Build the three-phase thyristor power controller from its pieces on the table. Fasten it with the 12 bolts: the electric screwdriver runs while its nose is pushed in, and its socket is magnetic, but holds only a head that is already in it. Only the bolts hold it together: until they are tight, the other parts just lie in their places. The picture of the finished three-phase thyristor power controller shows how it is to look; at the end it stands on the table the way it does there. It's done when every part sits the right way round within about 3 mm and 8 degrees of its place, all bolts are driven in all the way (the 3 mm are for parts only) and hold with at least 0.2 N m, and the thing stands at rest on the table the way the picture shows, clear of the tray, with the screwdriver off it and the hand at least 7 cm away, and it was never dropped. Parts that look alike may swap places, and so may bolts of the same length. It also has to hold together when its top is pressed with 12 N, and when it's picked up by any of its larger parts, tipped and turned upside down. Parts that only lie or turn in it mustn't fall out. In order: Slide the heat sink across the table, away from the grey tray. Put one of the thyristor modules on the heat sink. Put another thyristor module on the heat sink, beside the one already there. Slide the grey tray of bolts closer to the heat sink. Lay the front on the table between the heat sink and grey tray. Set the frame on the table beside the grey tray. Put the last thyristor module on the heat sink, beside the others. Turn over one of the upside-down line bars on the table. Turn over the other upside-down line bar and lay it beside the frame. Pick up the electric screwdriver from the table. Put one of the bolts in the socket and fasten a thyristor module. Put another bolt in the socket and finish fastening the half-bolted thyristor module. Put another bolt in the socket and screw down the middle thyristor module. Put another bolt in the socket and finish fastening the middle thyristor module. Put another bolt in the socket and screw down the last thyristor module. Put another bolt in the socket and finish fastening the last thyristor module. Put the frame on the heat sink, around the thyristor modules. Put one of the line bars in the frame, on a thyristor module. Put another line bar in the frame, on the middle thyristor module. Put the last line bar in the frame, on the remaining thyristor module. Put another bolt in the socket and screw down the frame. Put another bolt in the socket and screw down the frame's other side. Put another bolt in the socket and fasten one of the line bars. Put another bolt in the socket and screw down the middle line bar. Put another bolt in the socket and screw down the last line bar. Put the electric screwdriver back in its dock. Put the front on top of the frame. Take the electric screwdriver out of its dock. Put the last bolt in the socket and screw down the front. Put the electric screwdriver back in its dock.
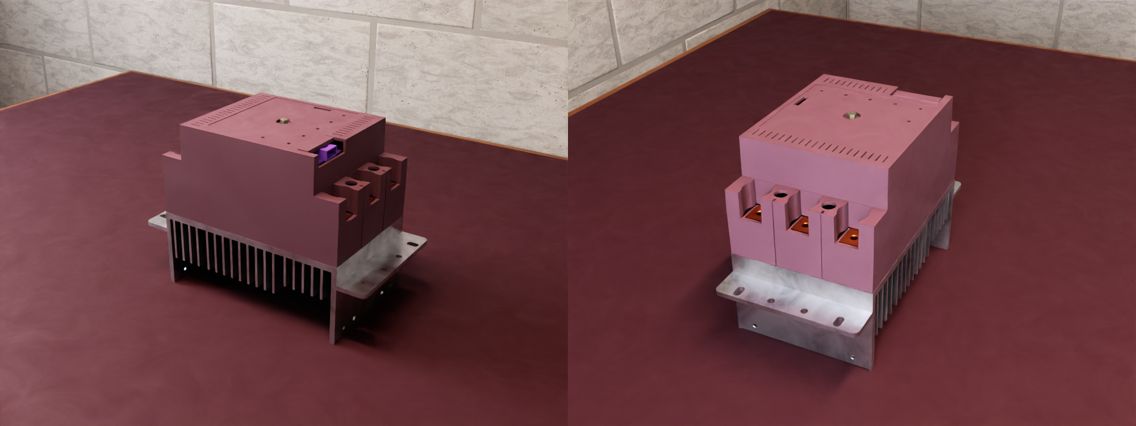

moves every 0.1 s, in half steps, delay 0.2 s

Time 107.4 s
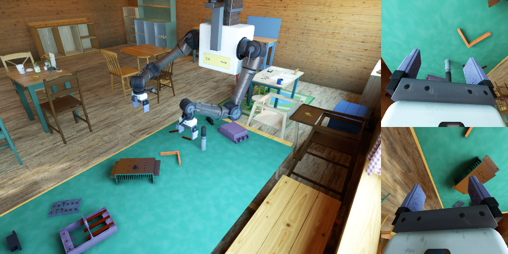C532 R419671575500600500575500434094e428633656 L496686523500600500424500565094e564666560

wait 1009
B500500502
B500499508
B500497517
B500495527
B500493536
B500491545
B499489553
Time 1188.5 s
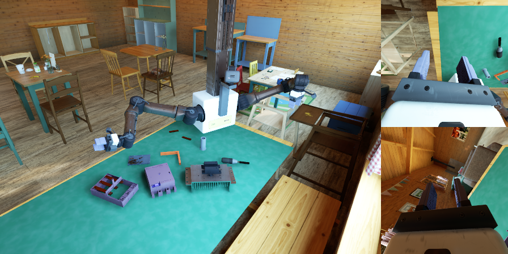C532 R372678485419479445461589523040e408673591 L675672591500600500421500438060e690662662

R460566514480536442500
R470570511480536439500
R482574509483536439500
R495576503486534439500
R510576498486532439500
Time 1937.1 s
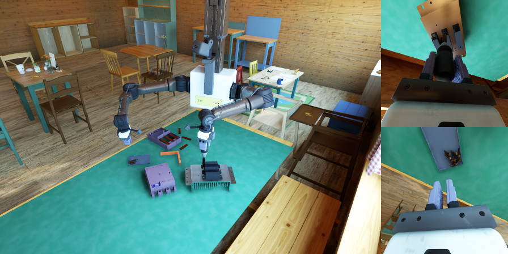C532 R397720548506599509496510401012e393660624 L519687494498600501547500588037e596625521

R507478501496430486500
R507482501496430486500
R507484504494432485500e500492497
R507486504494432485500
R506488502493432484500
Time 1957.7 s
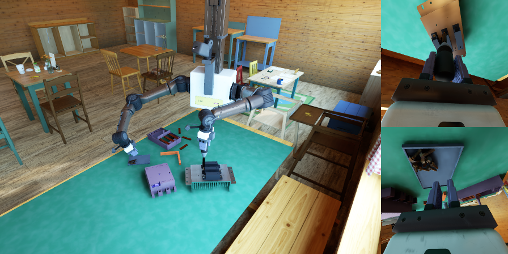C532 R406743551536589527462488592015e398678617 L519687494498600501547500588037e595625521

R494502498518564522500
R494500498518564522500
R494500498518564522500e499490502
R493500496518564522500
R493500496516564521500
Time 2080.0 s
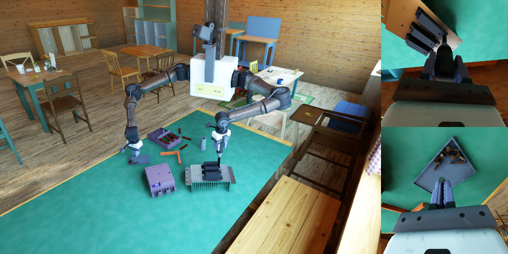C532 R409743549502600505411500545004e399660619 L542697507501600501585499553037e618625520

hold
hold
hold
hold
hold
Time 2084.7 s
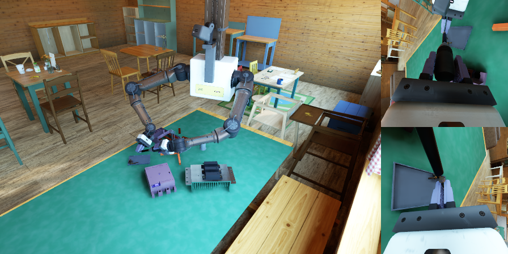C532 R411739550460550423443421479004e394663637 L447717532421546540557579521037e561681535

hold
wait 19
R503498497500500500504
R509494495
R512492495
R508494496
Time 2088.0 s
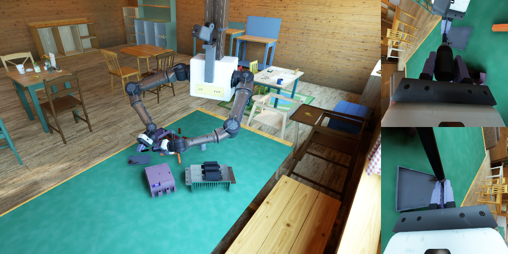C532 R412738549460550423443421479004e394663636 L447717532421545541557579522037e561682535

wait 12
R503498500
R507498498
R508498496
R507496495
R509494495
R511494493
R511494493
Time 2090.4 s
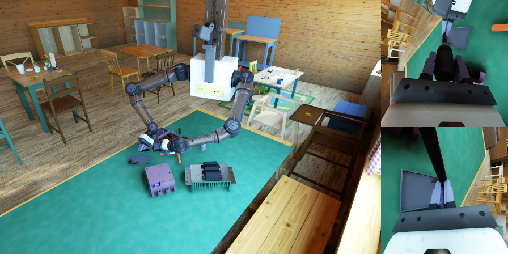C532 R414737548459550423443421479004e395663635 L448717531421545541557579522037e561682535

R505498497498498499504
hold
R505498497500498500504
R503498497
R501498498
R500498500
hold
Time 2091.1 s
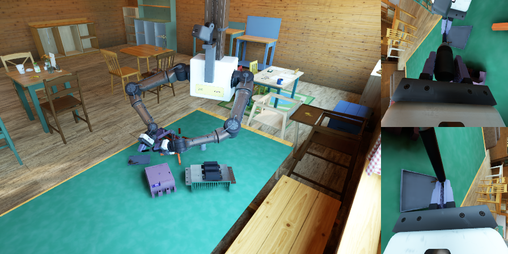C532 R415737548460550423443421478004e395663635 L448717531421546540557579522037e561681535

hold
hold
R503498497
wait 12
R505498497
R509496495
R511494493
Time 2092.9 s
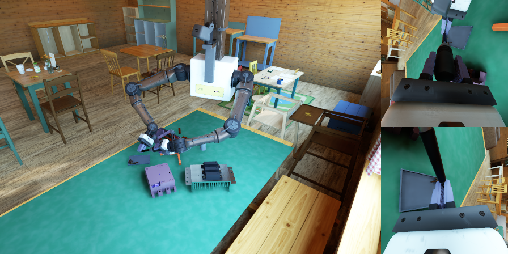C532 R414737548460550423443421478004e395663635 L447717531421545540557579522037e561681535

hold
hold
R504496495
hold
R507498498
R507498498
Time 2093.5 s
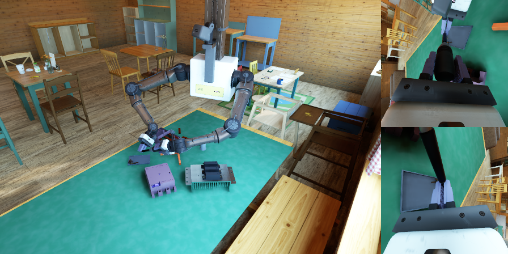C532 R415736548459550424443421478004e395663635 L448717531421546540557579522037e561681535

hold
R503496497
R501498498
R501498498
hold
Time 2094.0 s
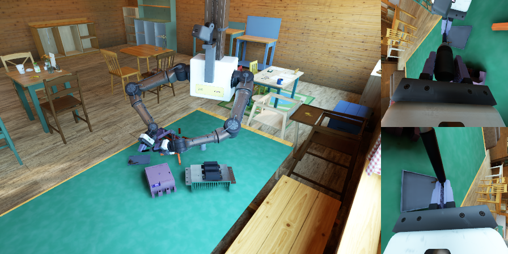C532 R415736548460550424443421478004e395663635 L448717531421546540557579522037e561681535

hold
hold
hold
hold
hold
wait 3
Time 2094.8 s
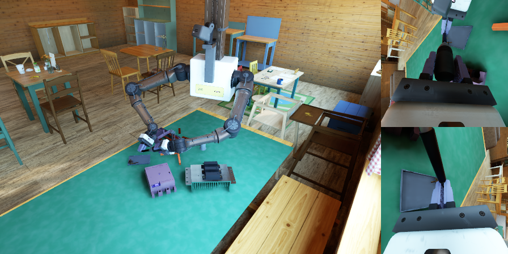C532 R415737548460550423443421478004e395663635 L447717531421546540557579522037e561681535

hold
R503498497
R496502502
R488506505
R481510510
R478512511
R486508507
hold
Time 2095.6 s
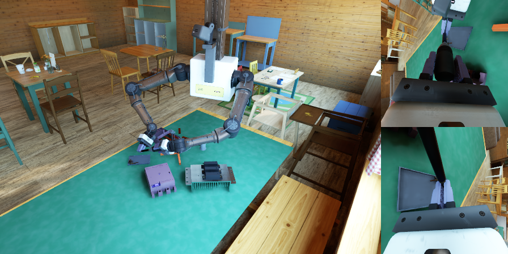C532 R413738549460550423443421478004e394663636 L447717532421545541557579522037e561682535

hold
hold
hold
hold
hold
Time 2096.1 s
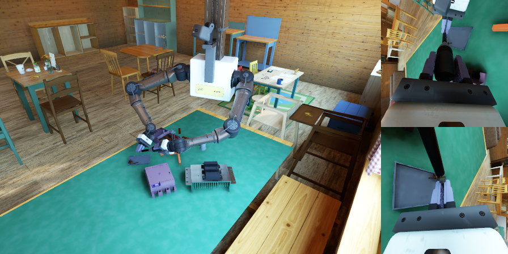C532 R411739550460550423443421478004e394663637 L447717532421545541557579522037e561682535

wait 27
R500500497496496499500
R505498494488486495500
R508496491482478493500
R509494489481474492500
R509494492485478493500
R505496497491488495500
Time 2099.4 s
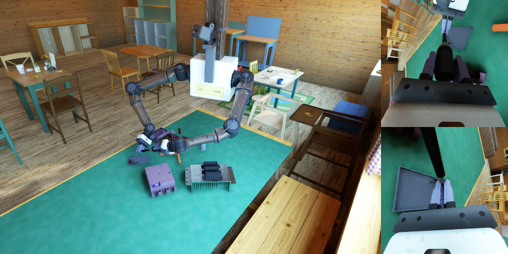C532 R412738548471544415442421479004e394663640 L447717532421545541557579522037e561682535

hold
hold
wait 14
R501498498
R504498498
R505496497
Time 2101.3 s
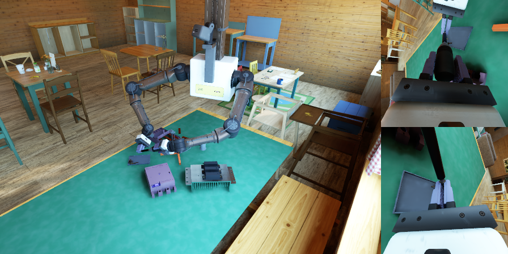C532 R413738548479539411442421479004e394664642 L447717532421545541557579522037e561682535

R507496495
R507496495
R509494495
R509494495
R509494495
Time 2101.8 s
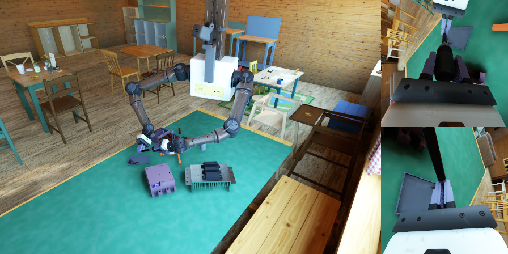C532 R414737547478540411442421479004e394664641 L447717531421545541557579522037e561682535

R508494496
hold
R507496495
R507498495
hold
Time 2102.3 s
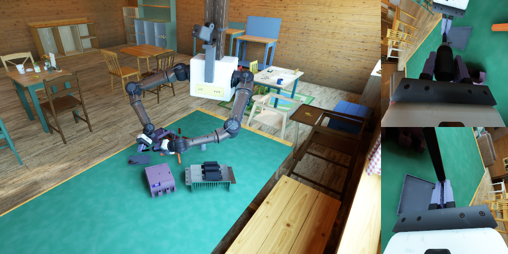C532 R415736547478540411442421479004e394664641 L448717531421545541556580522037e561682535

hold
hold
R503498497
R500500497
R498500499
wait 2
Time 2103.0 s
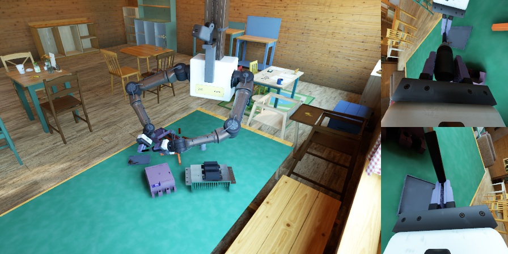C532 R415736547478540411442421479004e394664641 L447717531421546541557579522037e561681535

hold
hold
hold
hold
hold
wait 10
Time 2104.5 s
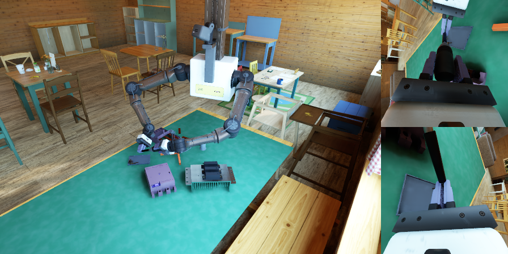C532 R415737547478540411442421479004e394664641 L447717531421545540557579522037e561681535

hold
R501500498500500500514
R501500498500500500508
L499496502
R497502500 L509488495
R492506504 L524482486500500503500e527488483
R486508507 L548478477492504494500
R488508505 L562468476483506486500
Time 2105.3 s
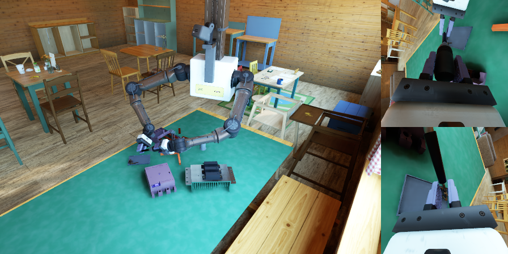C532 R415737547479540411442422479013e394664641 L448717532421545541557580522037e562681535

R486506504 L574460473475508477500
R488506505 L581456471472510471500
R489504507502498501500 L585454469470512470500e551404454
R492498506505496504500 L587456471470514470500
R498488509508490506500 L588454469472516469500
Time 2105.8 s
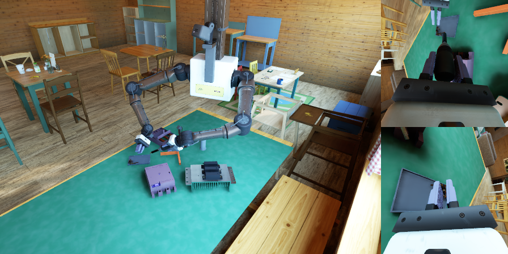C532 R412738548479540411442421479012e394664643 L462710526429560537567574508037e575666523

R506478508512486507500 L589454468473516467500e541412479
R509474508514482509500 L589452468473516467500
R509472505512482510500 L589454468473516467500
R511472506512482510500 L589454468474518465500
R511472509512482510500 L591454466477518465500e530430499
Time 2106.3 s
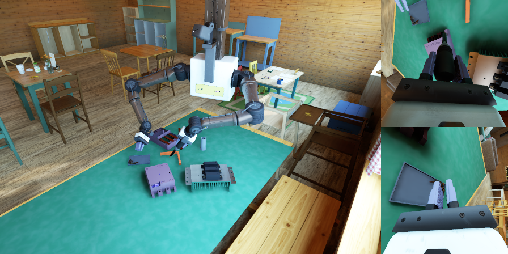C532 R412735551485546412449421467012e392659645 L487697518457587524585548479037e587643516

R512472507511482509500 L589452462477518465500
R512472507511482509500 L586454462478518467500
R512476507512480507500 L577470470481516469500
R511472509512480507500 L559484479488512474500
R508476506509484508500 L531506487493506484500e502486504
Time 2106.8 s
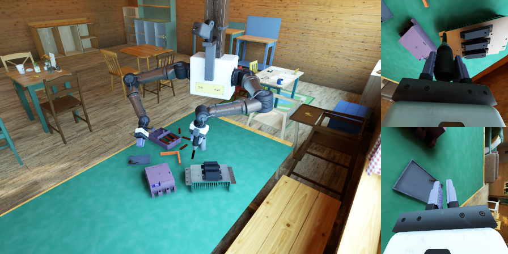C532 R415728552494554416463421452012e390649647 L510686509488599508590514458037e595626516

R505482504506488505500 L511518493497502495500
R503490503503492503500 L503516500
L500502500
hold
hold
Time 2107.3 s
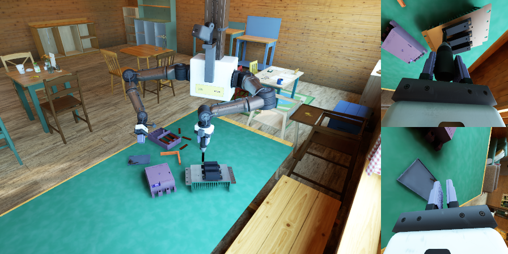C532 R417722554502560420474423442012e389643649 L518687507500600502588500453037e597624516

hold
hold
hold
hold
hold
hold
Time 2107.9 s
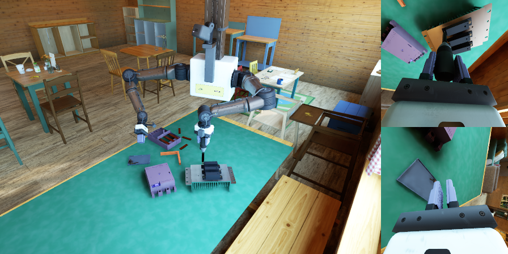C532 R417723554502560420474423442012e389643649 L518687506500600502588500453037e597624516

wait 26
L500500500
L502504501498500499500
L503510500497500500500
L500514500
L501514498
L500508500
hold
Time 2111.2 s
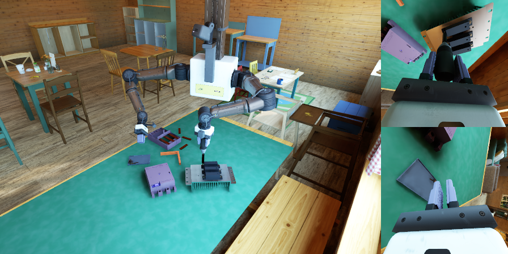C532 R417723554502560420474423442012e389643649 L518689506500600500588500453037e597625516

L500498500
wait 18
L500500500
L500502500
L499502502
L499504502
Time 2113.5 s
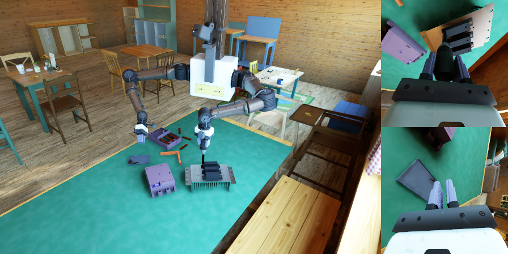C532 R417723554502560420474423442012e389643649 L518691506500600500588500453037e597626516

L502506501
L502508501
L500506500
hold
hold
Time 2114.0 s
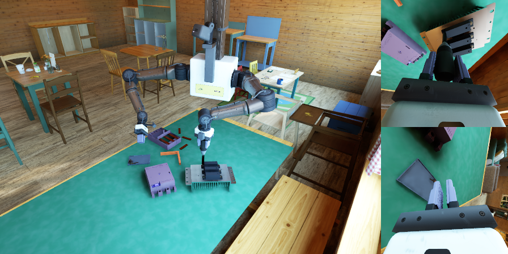C532 R417723554502560420474423442012e389643649 L518693507500600500588500453037e597627516

hold
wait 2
L500500500
L500506500
L500512500
L500514500
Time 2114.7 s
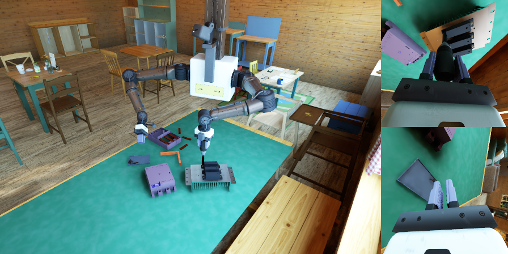C532 R417723554502560420474423442012e389643649 L518693507500600500588500453037e597627516

L503512500
L503512500
L502510501
L502510501
hold
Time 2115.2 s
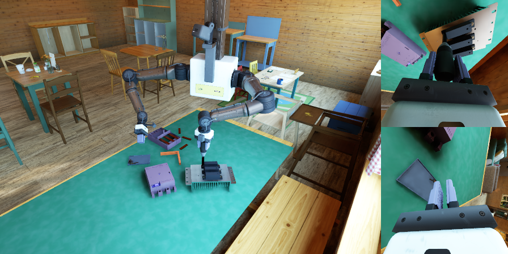C532 R417723554502560420474423442012e389643649 L518695506500600500588500453037e597629516

hold
hold
L503510503
hold
L502510501
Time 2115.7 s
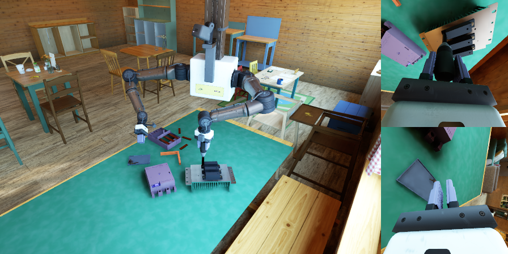C532 R417723554502560420474423442012e389643649 L518696506500600500588500453037e597629516

hold
L500510503
hold
L502510501
L503510503
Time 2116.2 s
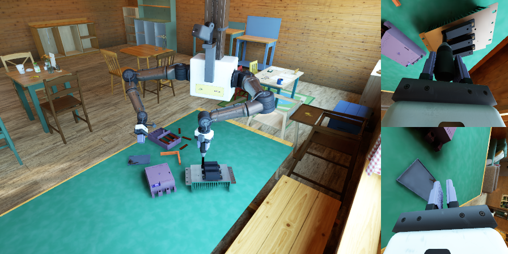C532 R417723554502560420474423442012e389643649 L518696507500600500588500453037e597629516

hold
L502510501
L502510501
L502512501
hold
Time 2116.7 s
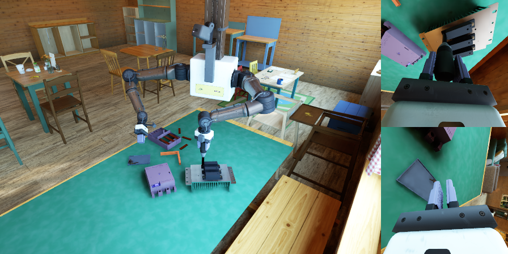C532 R417723554502560420474423442012e389643649 L518696507500600500588500453037e597629516

hold
L500512503
hold
hold
hold
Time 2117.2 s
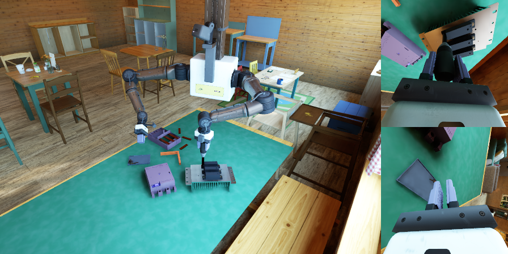C532 R417723554502560420474423442012e389643649 L518697507500600500588500453037e597629516

hold
L503510503
hold
hold
hold
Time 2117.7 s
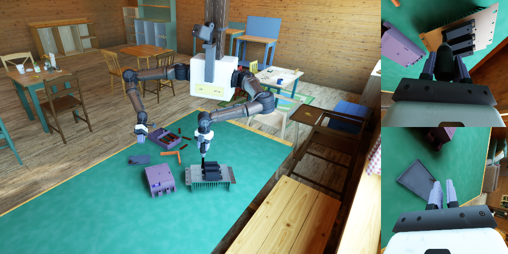C532 R417723554502560420474423442012e389643649 L518697507500600500588500453037e596629516

L500510503
hold
hold
hold
hold
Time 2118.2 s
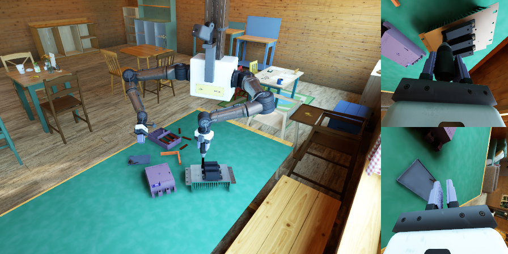C532 R417722554502560420474423442012e389643649 L518697507500600500588500453037e596629516

hold
hold
L502510504
hold
hold
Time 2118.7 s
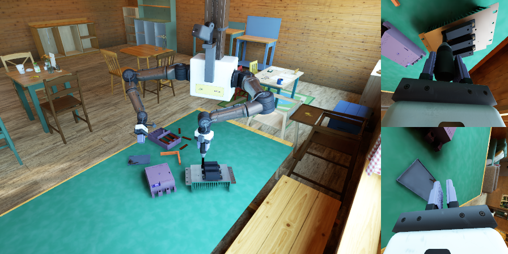C532 R417722554502560420474423442012e389643649 L518697507500600500588500453037e596630516

hold
hold
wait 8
L502498501e500492500
L503482503
L503452503
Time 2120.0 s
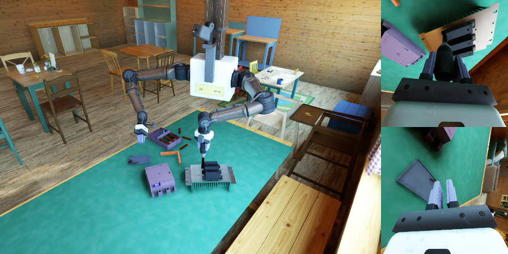C532 R417722554502560420474423442012e389643649 L518697507500600500588500453037e597630516

L503414503
L500418500
L501462498
hold
L500500500
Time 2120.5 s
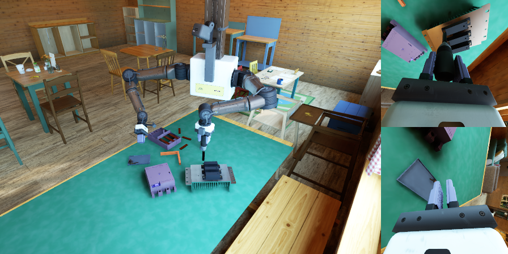C532 R417723554502560420474423442012e389643648 L519685507500600500588500453037e598622517

hold
hold
hold
hold
hold
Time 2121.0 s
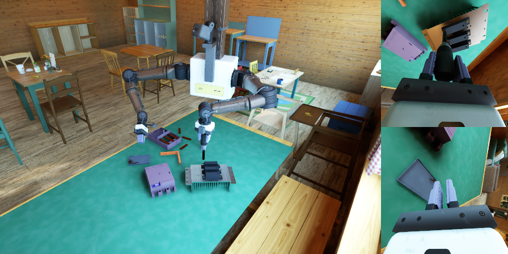C532 R417723554502560420474423442012e389643648 L519683507500600500588500453037e599622517

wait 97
B499495494
B494483479
B488468462
B486457450
B487455449
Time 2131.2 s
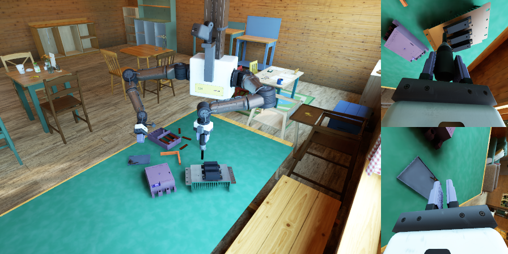C532 R414723557501559420472423443012e387643654 L515683508501600500587500451037e594622517

B490463458
B495479476
hold
hold
hold
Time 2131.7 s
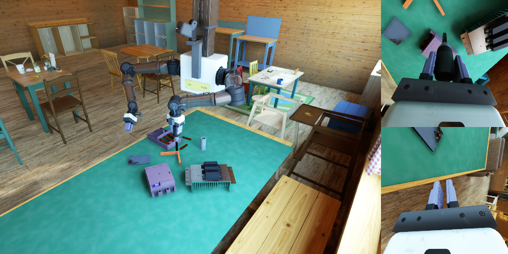C532 R385722594488560421464423447012e376643690 L477683529500600500578500438037e558622523

hold
hold
hold
hold
hold
